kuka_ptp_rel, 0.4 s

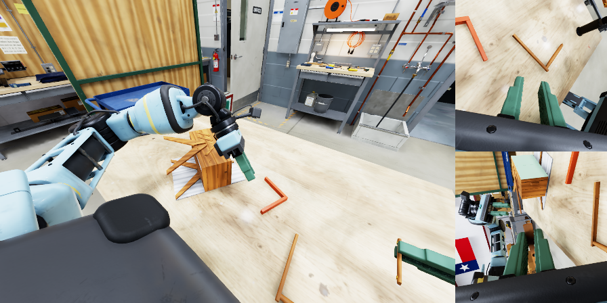R joints 109 63 -91 110 -22 41 -1, 468 -127 236, 0 96 -26, 13 -26 -96, 11. L joints 104 63 -63 118 -66 75 2, 440 189 254, 0 -62 -78, -79 -48 39, 22. Torso joints 391. Base. Head 40 38. Camera 186 55 547, 61 50 -62, 64 -77 0

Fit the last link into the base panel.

R: PTP_REL {A1 -8.14, A2 -5.39, A3 7.21, A4 0.37, A5 12.34, A6 -4.63, A7 -4.50}
R: GRIP(7.8)
L: PTP_REL {A1 -6.19, A2 -0.92, A3 4.17, A4 1.51, A5 1.81, A6 -7.52, A7 -23.08}
